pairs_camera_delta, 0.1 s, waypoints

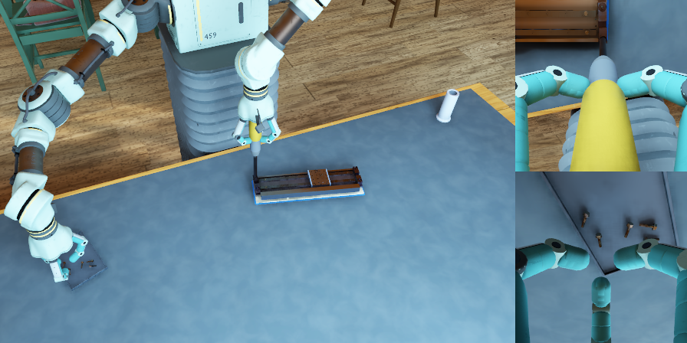R -466 229 1077, 0 68 73, 97 18 -17, 25, tips 0 -20 133, 18 11 133, -18 10 133. L -4 -88 1191, 0 68 73, -80 43 -41, 24, tips 0 24 132, 18 -9 132, -15 -8 132. Base. Camera 986, 0 -68 -73

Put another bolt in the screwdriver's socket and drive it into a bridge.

R: position x=+0 y=+0 z=+0 rotation rx=-0.1 ry=-0.2 rz=-0.1 grip=-1 thumb thumb_x=+0 thumb_y=+1 thumb_z=+0 index index_x=+0 index_y=+0 index_z=+0 middle middle_x=+0 middle_y=+0 middle_z=+0 | L: position x=+0 y=+2 z=+3 rotation rx=+0.2 ry=+0.0 rz=+0.0 grip=-15 thumb thumb_x=+1 thumb_y=-16 thumb_z=-11 index index_x=-19 index_y=+18 index_z=-20 middle middle_x=+8 middle_y=+7 middle_z=-5 | base forward=+0 left=+0 turn_left=+0.0
